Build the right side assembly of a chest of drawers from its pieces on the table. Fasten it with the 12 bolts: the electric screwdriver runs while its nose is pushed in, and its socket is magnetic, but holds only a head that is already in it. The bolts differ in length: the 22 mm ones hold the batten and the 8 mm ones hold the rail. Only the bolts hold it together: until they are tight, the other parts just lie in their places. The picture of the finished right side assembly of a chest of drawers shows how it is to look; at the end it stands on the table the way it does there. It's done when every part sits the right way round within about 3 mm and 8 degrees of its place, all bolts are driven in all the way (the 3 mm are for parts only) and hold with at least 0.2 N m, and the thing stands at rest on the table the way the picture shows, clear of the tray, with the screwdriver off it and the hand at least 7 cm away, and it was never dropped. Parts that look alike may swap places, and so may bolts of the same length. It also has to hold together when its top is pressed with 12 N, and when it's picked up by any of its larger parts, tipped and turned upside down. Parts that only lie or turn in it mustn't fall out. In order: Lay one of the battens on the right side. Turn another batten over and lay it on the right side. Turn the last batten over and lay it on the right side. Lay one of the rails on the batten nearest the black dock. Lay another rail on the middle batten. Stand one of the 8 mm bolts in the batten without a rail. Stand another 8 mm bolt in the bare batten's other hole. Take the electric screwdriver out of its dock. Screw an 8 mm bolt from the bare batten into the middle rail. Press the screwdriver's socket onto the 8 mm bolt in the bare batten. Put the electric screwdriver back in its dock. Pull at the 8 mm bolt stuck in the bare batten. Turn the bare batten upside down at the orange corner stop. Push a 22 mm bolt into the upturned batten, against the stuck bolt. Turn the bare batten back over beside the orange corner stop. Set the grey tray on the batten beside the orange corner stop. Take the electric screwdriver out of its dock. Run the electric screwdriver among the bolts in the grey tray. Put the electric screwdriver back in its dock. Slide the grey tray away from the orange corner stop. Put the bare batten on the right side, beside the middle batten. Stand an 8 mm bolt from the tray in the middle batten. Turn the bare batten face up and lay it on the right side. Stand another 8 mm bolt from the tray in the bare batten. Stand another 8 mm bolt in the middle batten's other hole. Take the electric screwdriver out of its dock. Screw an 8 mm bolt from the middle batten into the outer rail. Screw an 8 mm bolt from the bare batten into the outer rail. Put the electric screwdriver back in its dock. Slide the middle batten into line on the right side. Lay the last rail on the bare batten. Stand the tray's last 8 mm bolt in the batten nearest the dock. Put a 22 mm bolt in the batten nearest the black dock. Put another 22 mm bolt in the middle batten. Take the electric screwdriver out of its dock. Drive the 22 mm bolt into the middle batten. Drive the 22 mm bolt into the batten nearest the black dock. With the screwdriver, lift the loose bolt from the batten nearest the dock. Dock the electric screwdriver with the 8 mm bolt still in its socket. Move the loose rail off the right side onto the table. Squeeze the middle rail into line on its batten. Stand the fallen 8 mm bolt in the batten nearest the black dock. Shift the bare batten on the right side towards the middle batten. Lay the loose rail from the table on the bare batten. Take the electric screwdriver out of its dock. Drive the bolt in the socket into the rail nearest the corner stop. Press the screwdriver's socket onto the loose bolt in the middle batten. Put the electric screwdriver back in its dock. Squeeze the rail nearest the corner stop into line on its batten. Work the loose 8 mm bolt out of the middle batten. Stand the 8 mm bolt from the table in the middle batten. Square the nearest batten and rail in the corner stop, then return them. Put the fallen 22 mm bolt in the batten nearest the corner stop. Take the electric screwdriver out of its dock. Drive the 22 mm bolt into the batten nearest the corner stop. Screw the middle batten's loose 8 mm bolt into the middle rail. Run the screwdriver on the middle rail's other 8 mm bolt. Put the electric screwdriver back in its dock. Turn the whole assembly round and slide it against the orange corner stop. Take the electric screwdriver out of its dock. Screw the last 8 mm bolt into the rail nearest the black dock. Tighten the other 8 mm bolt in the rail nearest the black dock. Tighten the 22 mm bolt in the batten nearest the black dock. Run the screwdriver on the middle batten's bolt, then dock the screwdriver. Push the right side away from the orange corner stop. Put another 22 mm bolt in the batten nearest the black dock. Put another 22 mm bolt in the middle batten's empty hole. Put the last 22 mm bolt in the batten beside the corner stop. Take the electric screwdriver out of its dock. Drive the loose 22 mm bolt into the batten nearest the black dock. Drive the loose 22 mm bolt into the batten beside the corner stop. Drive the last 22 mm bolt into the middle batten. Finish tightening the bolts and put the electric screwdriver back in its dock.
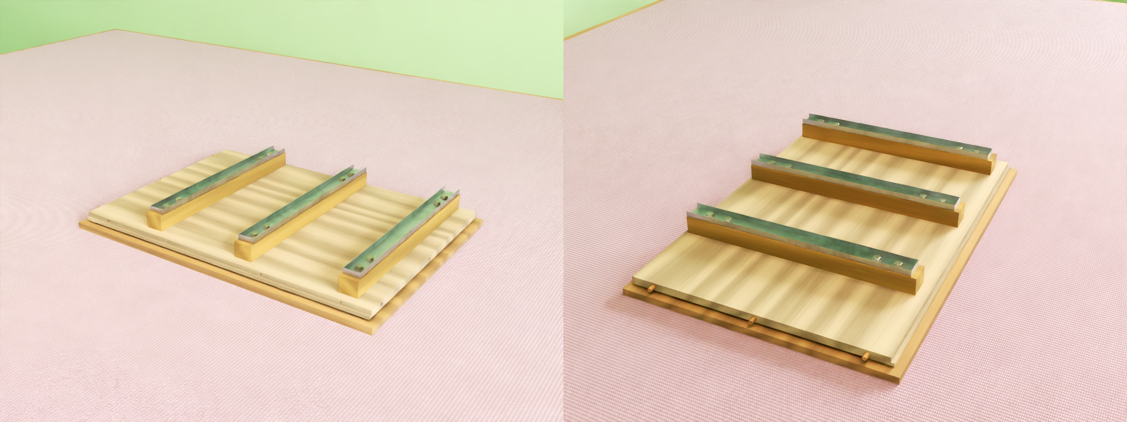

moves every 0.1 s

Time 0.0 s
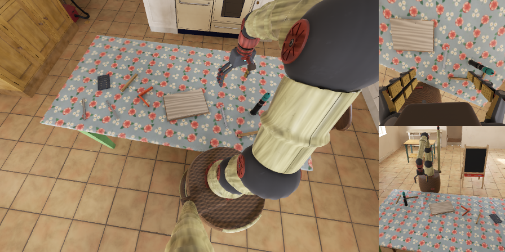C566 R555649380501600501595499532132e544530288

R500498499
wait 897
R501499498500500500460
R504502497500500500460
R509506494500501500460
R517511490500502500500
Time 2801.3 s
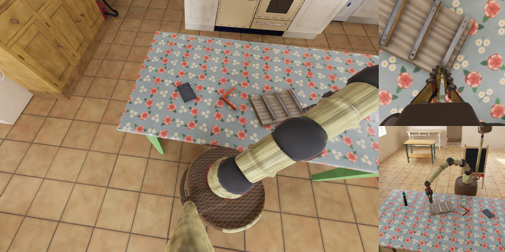C566 R684700367489598517575497567006e616575309

hold
hold
R500499498
R500500498
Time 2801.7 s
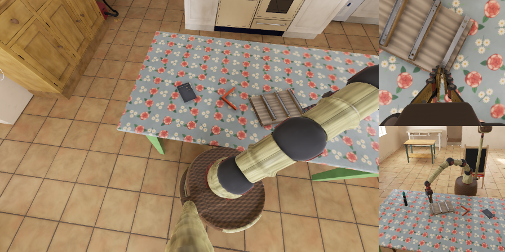C566 R684700367489598517575497567006e616575309

R499501498
R499498499
hold
hold
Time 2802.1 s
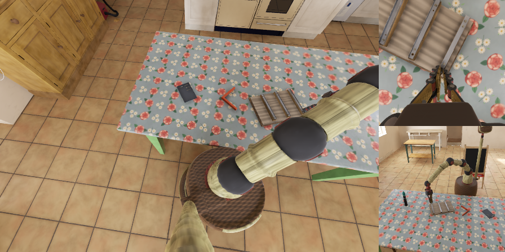C566 R684700367489598517575497567006e616575309

hold
hold
hold
hold
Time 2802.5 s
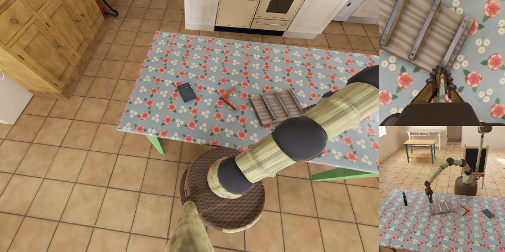C566 R684700367489598517575497567006e616575309

hold
hold
hold
hold
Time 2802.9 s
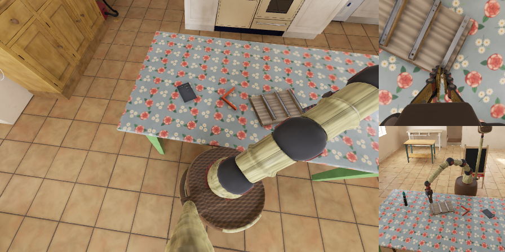C566 R684700367489598517575497567006e616575309

hold
hold
hold
hold
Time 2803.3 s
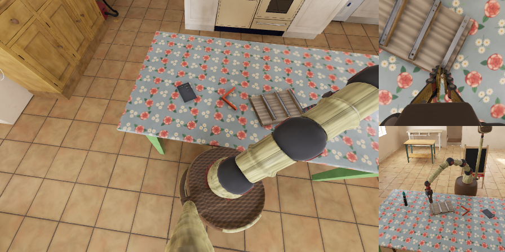C566 R684700367489598517575497567006e616575309

hold
hold
hold
hold
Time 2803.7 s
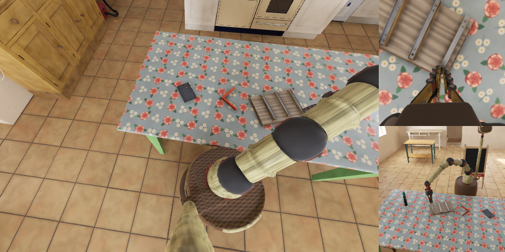C566 R684700367489598517575497567006e616575309

hold
hold
hold
hold
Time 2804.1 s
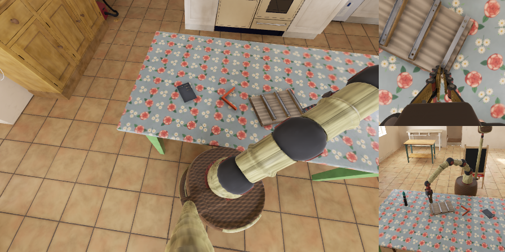C566 R684700367489598517575497567006e616575309

hold
hold
hold
hold
